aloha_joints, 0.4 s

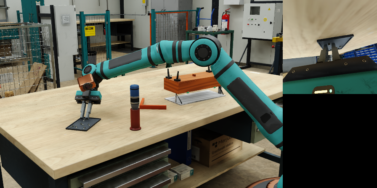R joints -35 39 70 43 85 -111, 722 645 21, -51 49 -71, -69 -73 0, 13. Camera -587 1229 505, 80 -54 -26, -57 -82 -2
[-0.607, 0.676, 1.217, 0.756, 1.489, -1.942, 0.12]

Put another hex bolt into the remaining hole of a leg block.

[-0.606, 0.675, 1.222, 0.758, 1.481, -1.938, 0.00]
